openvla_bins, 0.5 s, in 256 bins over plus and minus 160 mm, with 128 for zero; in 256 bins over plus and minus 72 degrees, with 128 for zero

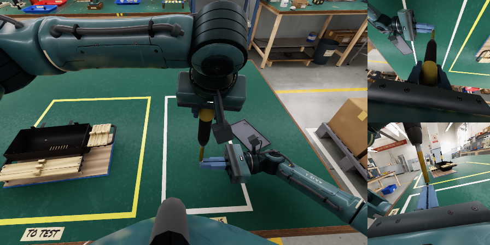R 60 122 528, -100 1 -6, -5 -70 71, 2. L 51 -21 396, 5 33 94, -99 -9 9, 35. Base. Camera 533, 0 -71 -71

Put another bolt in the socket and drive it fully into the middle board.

128 126 125 128 128 128 1 128 128 128 128 128 128 0 128 128 128
